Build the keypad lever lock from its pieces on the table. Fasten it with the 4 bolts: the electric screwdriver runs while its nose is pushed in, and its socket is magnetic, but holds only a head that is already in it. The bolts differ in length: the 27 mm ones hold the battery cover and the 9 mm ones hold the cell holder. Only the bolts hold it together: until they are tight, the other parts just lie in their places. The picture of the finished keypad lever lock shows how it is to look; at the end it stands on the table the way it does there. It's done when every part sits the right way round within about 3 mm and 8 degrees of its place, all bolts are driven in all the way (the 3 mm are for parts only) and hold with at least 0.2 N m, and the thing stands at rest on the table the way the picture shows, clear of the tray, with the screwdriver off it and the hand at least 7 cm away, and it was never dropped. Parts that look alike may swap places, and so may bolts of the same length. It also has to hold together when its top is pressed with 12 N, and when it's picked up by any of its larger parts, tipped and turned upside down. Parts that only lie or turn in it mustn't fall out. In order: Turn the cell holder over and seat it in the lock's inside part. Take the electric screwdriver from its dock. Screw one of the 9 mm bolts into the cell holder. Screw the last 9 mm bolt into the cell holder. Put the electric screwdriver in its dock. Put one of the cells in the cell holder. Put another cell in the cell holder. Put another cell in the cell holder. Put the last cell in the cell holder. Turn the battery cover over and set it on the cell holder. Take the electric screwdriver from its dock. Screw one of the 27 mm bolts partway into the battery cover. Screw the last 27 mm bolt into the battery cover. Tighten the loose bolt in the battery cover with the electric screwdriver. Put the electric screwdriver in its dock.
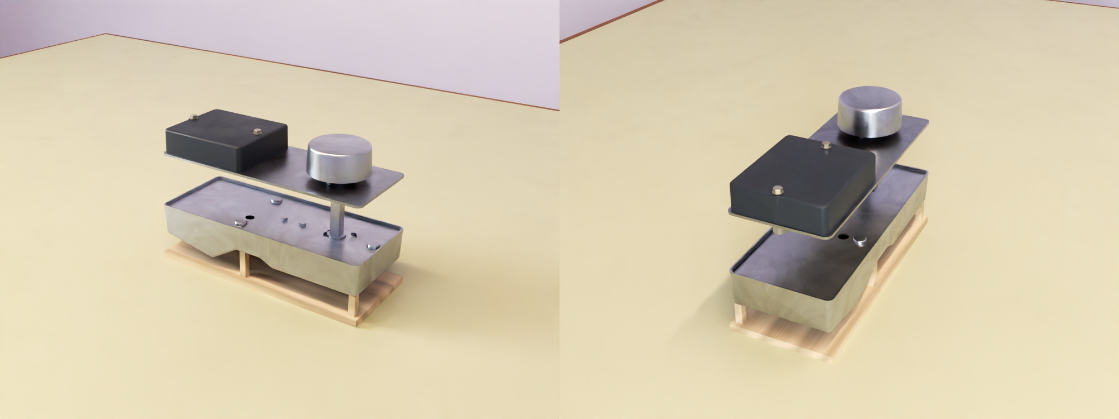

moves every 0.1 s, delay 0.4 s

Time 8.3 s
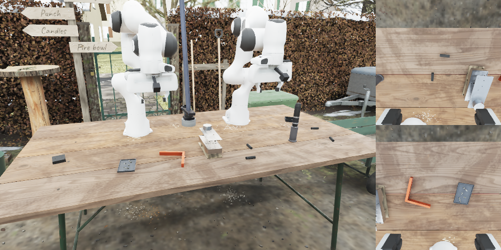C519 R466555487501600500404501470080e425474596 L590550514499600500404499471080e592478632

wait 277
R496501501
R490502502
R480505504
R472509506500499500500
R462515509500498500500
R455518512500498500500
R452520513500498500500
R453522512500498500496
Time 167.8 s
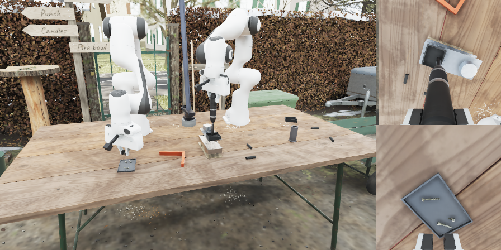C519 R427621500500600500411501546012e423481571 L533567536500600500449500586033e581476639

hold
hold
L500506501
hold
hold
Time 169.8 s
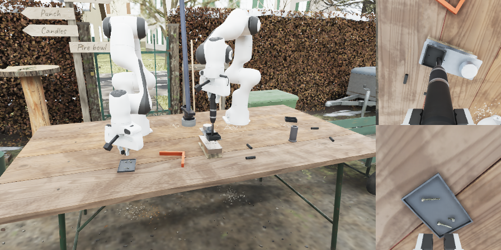C519 R427621500500600500411501546012e423481571 L533567536500600500449500586033e581476639

hold
Le503500497
hold
hold
hold
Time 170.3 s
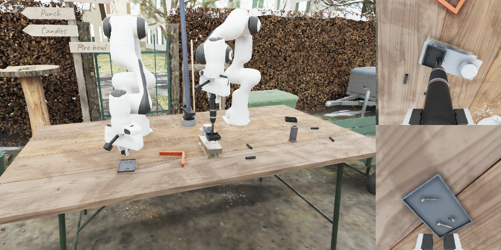C519 R427621500500600500411501546012e423481571 L533567536500600500449499586033e581476639

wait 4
L500505501
L501503501
L501501501
L500498501
L500493501
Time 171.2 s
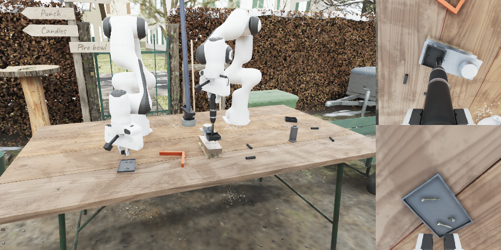C519 R427621500500600500411501546012e423481571 L533567536500600500449500586033e582476638

L500485501
L499475499499500502500
L497469498497500506500
L492468496494500510500
L486469494490500514500
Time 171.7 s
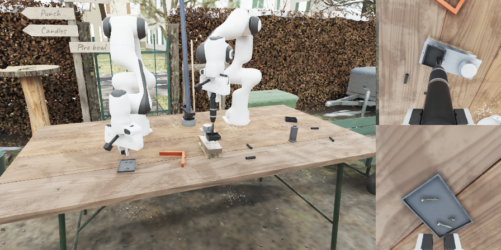C519 R427621500500600500411501546012e423481571 L533564537499600500449499586033e582476640

L479476492488500518500
L473486490487500521500
L471497490488500520500
L474505490489500517500
L479508491492499513500
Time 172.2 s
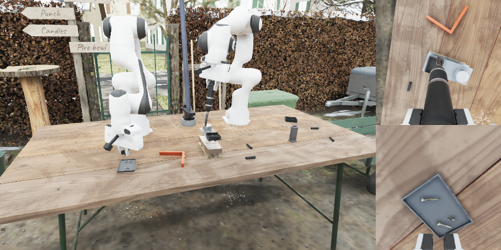C519 R427621500500600500411501546012e423481571 L527549534478597487449500586033e586474647

L485509494495499508500
L490506497497500504500
hold
hold
hold
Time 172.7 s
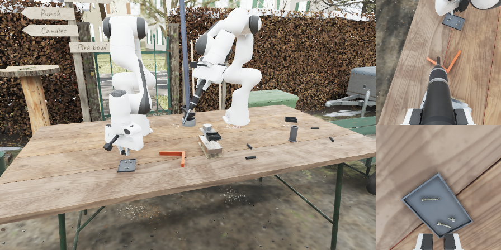C519 R427621500500600500411501546012e423481571 L514551529453584472449500586033e584475645

hold
L500499500499500501500
hold
L500499500
hold
hold
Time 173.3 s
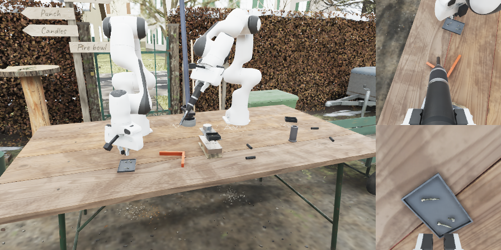C519 R427621500500600500411501546012e423481571 L513552529452583471449501586033e583475644

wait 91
R499501501500502500500
R498502503500504500500
R496504506500510500500
R495505508500517500504
R494507508500525500500
R493508508500532500500
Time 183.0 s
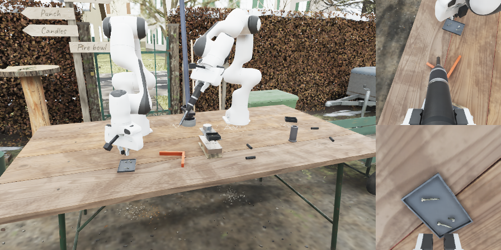C519 R427621500500600500412501548012e423481571 L513552529452583471449501586033e583475644

R493508508500537500500
R495507507500539500497
R496508507500539500500
R495509508500538500500
R494508508500533500500
